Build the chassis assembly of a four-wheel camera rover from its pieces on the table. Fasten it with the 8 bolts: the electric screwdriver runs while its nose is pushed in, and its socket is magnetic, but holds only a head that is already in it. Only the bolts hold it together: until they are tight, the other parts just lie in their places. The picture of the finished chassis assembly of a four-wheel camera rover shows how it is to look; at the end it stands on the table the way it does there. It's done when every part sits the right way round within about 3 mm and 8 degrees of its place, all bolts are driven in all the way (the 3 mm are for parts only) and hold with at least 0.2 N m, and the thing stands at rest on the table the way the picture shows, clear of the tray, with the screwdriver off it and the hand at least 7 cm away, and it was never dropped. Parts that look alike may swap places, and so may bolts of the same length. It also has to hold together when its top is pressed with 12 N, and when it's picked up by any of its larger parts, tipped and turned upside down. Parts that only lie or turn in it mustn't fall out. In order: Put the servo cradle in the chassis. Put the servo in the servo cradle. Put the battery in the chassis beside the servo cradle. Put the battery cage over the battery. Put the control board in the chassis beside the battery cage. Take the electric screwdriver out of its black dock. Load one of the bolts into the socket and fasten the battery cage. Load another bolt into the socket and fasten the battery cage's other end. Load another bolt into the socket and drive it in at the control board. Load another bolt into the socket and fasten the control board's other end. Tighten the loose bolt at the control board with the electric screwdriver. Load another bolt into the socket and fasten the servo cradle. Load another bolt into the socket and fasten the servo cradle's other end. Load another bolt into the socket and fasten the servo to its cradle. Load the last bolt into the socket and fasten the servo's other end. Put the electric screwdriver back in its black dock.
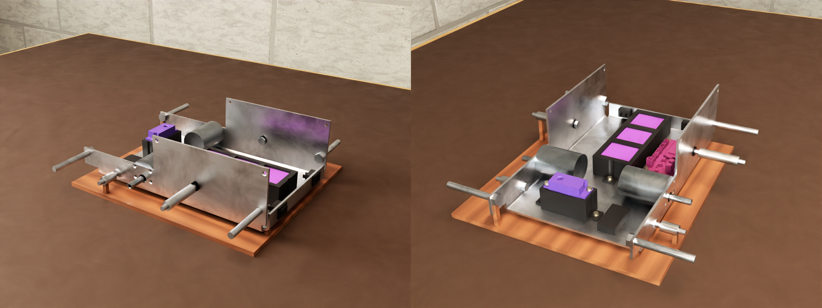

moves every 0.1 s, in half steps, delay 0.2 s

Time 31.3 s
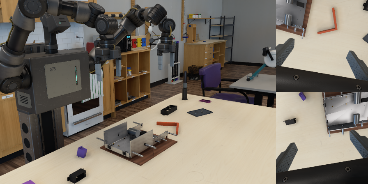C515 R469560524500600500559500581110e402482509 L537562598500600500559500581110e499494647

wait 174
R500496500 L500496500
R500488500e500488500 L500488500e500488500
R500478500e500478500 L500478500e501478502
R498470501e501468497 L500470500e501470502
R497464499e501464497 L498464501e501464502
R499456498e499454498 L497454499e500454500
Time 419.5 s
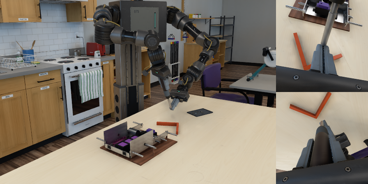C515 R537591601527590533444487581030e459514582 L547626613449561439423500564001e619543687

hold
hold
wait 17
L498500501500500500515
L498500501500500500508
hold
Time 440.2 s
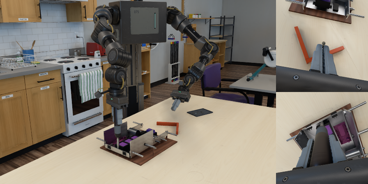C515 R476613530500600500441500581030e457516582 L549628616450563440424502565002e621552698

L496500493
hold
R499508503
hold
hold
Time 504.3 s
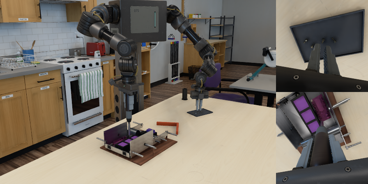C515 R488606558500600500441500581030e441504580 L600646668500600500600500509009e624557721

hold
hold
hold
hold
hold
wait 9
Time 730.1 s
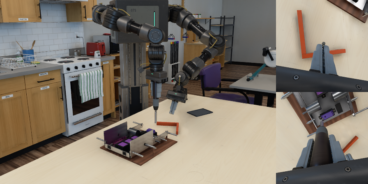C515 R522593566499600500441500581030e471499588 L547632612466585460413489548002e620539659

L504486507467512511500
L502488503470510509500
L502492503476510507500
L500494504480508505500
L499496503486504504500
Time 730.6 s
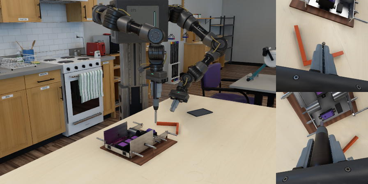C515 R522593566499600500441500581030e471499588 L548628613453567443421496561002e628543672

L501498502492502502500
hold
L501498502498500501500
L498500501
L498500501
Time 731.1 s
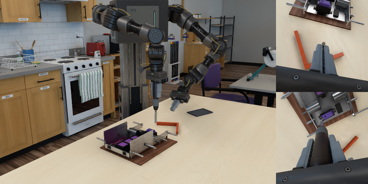C515 R522593566499600500441500581030e471499588 L548628613449561439423500564002e629546676

hold
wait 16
R500494500
R500482500
R502470503e498474497
R505460513503500498500e495462496
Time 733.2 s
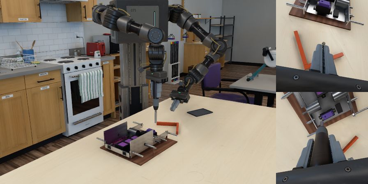C515 R522593566499600500441500581030e471499588 L548628613449560439423500564002e629546676

R510460529509500495500
R517468544513500490500
R521482555517500485500
R523492558519500484500
R524498560519500484500
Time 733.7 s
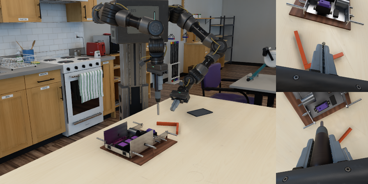C515 R525584573505600506441497581030e468493586 L548628614449560439423500564002e629546676

R525502562520500486500
R525504562520500486500
R523504558517500485500
R520506553515500486500e486524499
R519510544514500489500
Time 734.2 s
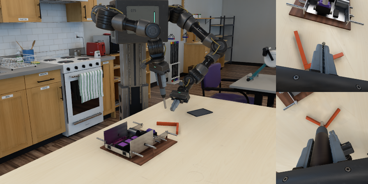C515 R532585589518596523440492580030e462498585 L548628613449560439423500564002e629546676

R517512536511500491500
R516518530508500493500
R512518521505500497500
R508518514
R504512507
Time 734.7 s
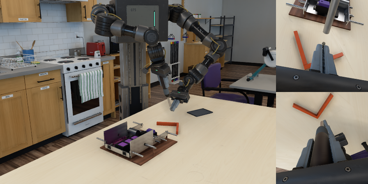C515 R537588599526591532440489579030e460505586 L548628613449560439423500564002e628546676

hold
L498498501
hold
R500498500
hold
hold
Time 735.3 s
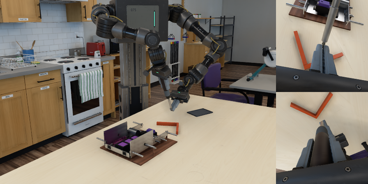C515 R538591601526591533440489579030e461508587 L548627614449560439423500564002e628545676

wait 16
L500496500
L501494497
L500494496
L496494498
hold
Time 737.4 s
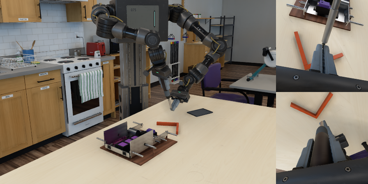C515 R538591601526591533440489579030e462508587 L548627613449560439423500564002e629545676

L496498498
hold
L501498497
hold
L503496501
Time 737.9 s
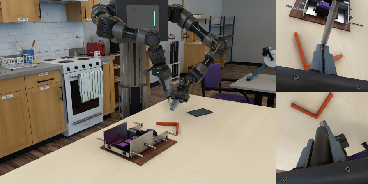C515 R537591600526591533440489579030e462508587 L547626613449561439423500564002e628545675

hold
L499498503
L497498502
R499500503500500500500 L497498502
hold
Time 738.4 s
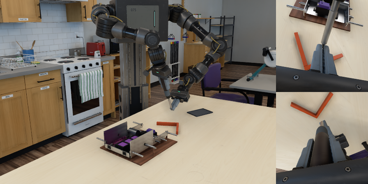C515 R538591600526591533440489579030e461508587 L548626613449561439423500564002e629545675

R500500500499498498500 L499496498
R500500500494478490500
R500500500486450480500
R501500502479426473500
R501500502474414469500
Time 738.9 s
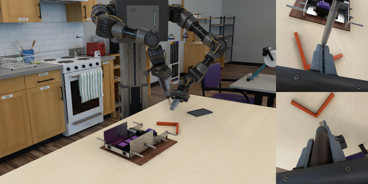C515 R537591600527591533431494572030e461507586 L547626613449561439423500564002e629545675

R500498504473410467500e507470496
R499500503476412468500
R498498501481428472500
R500498500485444479500
R500498500494474490500
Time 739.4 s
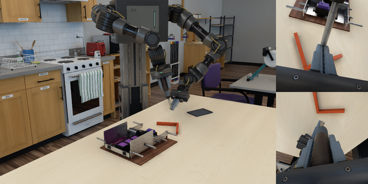C515 R537591601526591533404527501030e463501586 L547626613449560439423499564001e629545675

R500498500501502502500
R499498503505512504500 L500498500
hold
R498498501
hold
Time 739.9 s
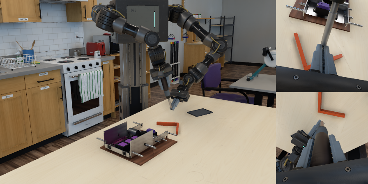C515 R537591601526591533406532488030e463500586 L547626613449560439423499564002e629545675

hold
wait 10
L500500500
L500502500
hold
hold
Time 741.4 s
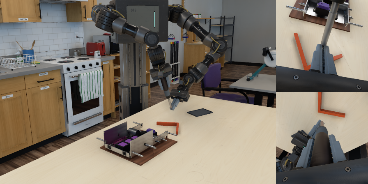C515 R537591601527591533406532488030e463500585 L547626613449560439423499564002e629545675

hold
hold
hold
hold
L501502502
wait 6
L500500500
L498498501
L497498499
L499498498
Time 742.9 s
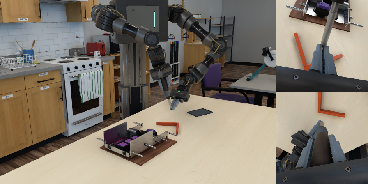C515 R537591601527591533406532488030e463500586 L547626613449560439423500564002e629545675

hold
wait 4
L500500500500500500515
L500500500500500500508
hold
R500498500 L498500501
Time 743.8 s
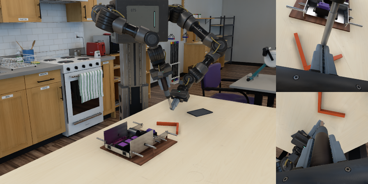C515 R537591601526591533406532488030e463500586 L547626613449560439423499564002e629545675

hold
hold
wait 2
R499492498 L502494503
R495482496 L508486509
R488472488498500501500 L510472513
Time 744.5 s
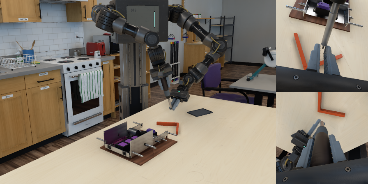C515 R537591601526590533406532488030e463500586 L547626613449560439423499564009e629545675

R478468478493500504500 L506458510
R467472468491500508500e490460494 L516458511506500494500
R460480461487500510500 L536470518517500485500
R454488455484500512500 L553484522525500480500e532432476
R452492452481500516500 L562494526531502477500
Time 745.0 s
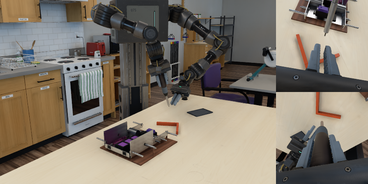C515 R534585597524592530405529487030e460494584 L549619615449561439423500564009e634539677

R452492452481500516500 L566496526533502473500
R455492452482500513500 L569496526533500473500
R452498454482500513500e498474501 L570496528535500472500
R450504455481500516500 L571496530535500472500
R455518459484498512500 L568496527533500473500
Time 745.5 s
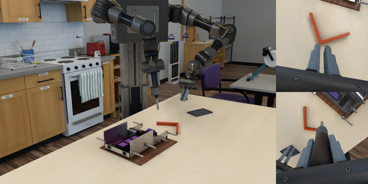C515 R521583584511598514402514484030e458486584 L566616622465584459423500564009e640521670

R462538467487498510500 L566498528531500474500
R474546476491500508500 L560494522530500475500
R488550488 L552496520526500477500
R496548498 L544496518522500482500
R501540502498500501500 L535494516519500484500
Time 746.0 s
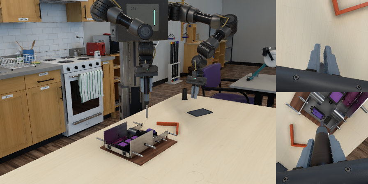C515 R510590574501600501402501482030e459487584 L584614629487598484423500564009e638508661

R502530503 L529494513514500489500
R503522501 L520496509509500492500
R500514500 L513498506506500494500e499502494
Re502500499
hold
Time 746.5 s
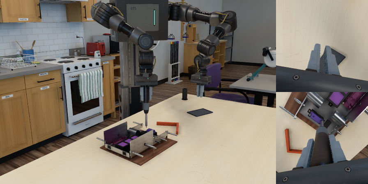C515 R510601573500600500402500482030e461495585 L592613632499600499423500564009e635504656

L500496500
hold
hold
hold
hold
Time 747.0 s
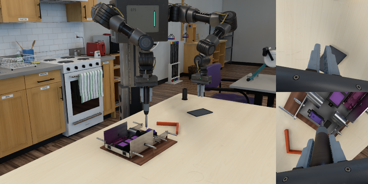C515 R510601573500600500402500482030e462495585 L593613632500600500423500564009e635504656

hold
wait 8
R501500502
R502502499
R502504499
R500504500 L500500500
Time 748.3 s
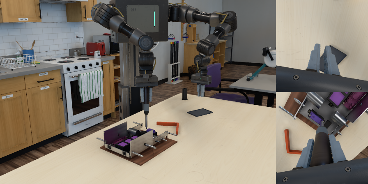C515 R510602573500600500402500482030e462495585 L593613632500600500423500564009e635504656

R501504502
R501504502
R499502503
R498500501
R497498499
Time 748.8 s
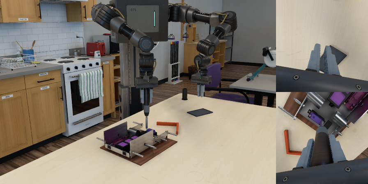C515 R510603573500600500402500482030e462496585 L593613632500600500423500564009e635504656

R499498498
hold
R503500501
R501498502
R498498504
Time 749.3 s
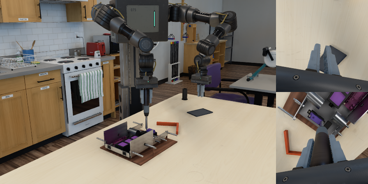C515 R510604573500600500402500482030e462497585 L593613632500600500423500564009e635504656

hold
R497498499
hold
R500500500
hold
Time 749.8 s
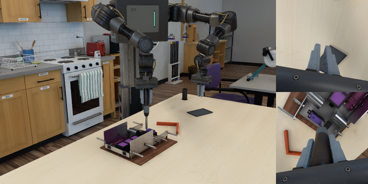C515 R510604573500600500402500482030e462497585 L593613632500600500423500564009e635504656

hold
hold
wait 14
R500500500
R500502500
R501504502
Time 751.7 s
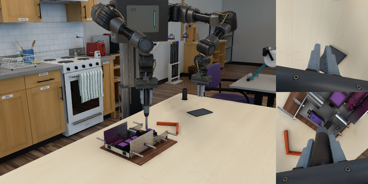C515 R510604573500600500402500482030e462497585 L593613632500600500423500564009e635504656

R501506502
R501506502
R499508503
R501510502
hold
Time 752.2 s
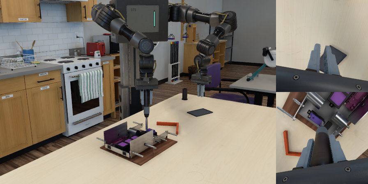C515 R510605573499600500402499482030e463498585 L593613632500600500423500564009e635504656

R501508502
hold
R498508501
hold
hold
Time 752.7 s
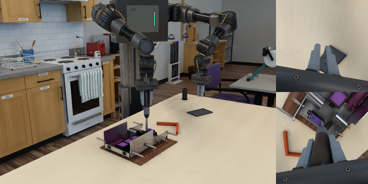C515 R510606573499600500402499482030e463498586 L593613632500600500423500564009e635504656

hold
hold
hold
hold
R501508502
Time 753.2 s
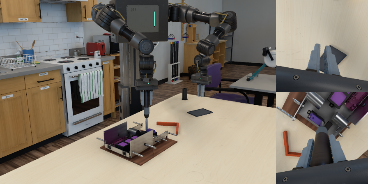C515 R510606573499600500402499482030e463499586 L593613632500600500423500564009e635504656

hold
R500508500
hold
hold
hold
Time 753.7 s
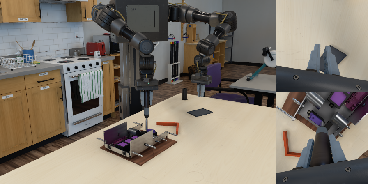C515 R510606573499600500402499482030e463499586 L593613632500600500423500564009e635504656

hold
hold
R498508501
hold
hold
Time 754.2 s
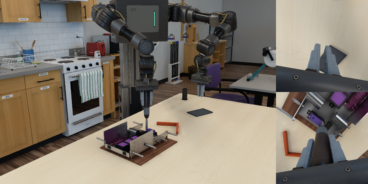C515 R510606573499600500402499482030e463499586 L593613632500600500423500564009e635504656

hold
hold
R499508503
hold
hold
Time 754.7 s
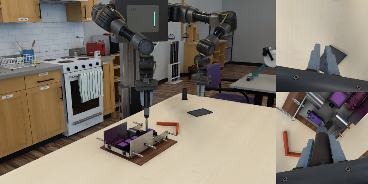C515 R510606573500600500402500482030e463499586 L593613632500600500423500564009e635504656

hold
hold
R500508500
hold
hold
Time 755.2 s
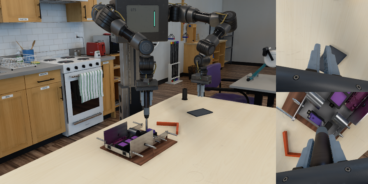C515 R510607573499600500402499482030e463499586 L593613632500600500423500564009e635504656

R498508501
hold
hold
hold
hold
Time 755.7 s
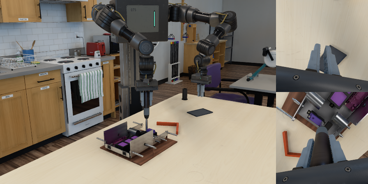C515 R510607573500600500402500482030e463499586 L593613633500600500423500564009e635504656

hold
hold
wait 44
R498506501
R498496501
R498482501
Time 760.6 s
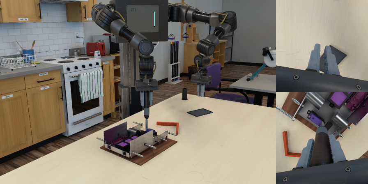C515 R510607573500600500402500482030e463499586 L593613632500600500423500564009e635504656

R498464501
R500442500
R500432500
R499436503
R499446503
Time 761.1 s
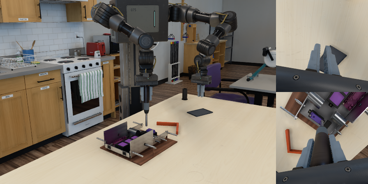C515 R510598573500600500402500482030e461494585 L593613632500600500423500564009e635504656

R501456502e496464500
R500468500
R498478501
R498486501
hold
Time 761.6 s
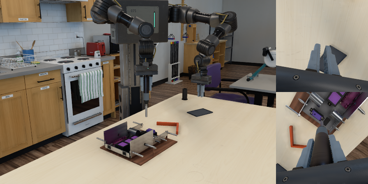C515 R510586573500600500402500482030e459484584 L593613632500600500423500564009e635505656

hold
hold
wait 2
R503498501 L502500503500498500500 B500500504
R510498501 L505500509 B499500511
R521498504500496500500 L512500516500496500500 B498500518
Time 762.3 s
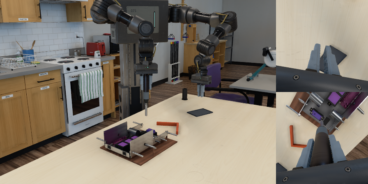C515 R510586573500600500402500482030e458483584 L593613632500600500423500564009e635504656

R530496508500494500500 L518500522500494500500 B497500525
R536496509500494500500 L519500524500494500500 B496500532
R533496508498494501500 L517500525500494500500 B496500539
R530498508498494501500 L514500524500494500500 B495500545
R527498510500494500500 L512500523500494500500 B494500550
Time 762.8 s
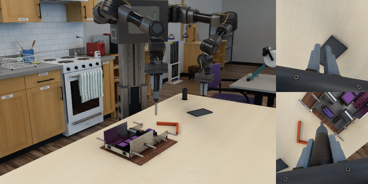C515 R525586577500600501404500471030e473484584 L602613645500600500416500554009e642504671

R525498511499494498500 L510498524498494501500 B494500556
R523496512499494498500 L510498524498494501500 B494500561
R524496513500494500500 L509500523500494500500 B493500567
R522496513500496500500 L506500522 B492500571
R519498512500496500500 L505500520500496500500 B491499574
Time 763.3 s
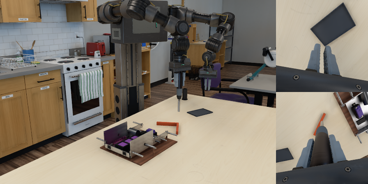C515 R558586591500600500415500448030e505485588 L615613676500600500405500531009e649504711

R514498512500496500500 L501498518500496500500 B491499577
R510496513 L500498516 B491499579
R508496509499498498500 L500498512500498500500 B491499581
R504498507 L498500508 B491499583
R503498505500498500500 L497500507500498500500 B491499583
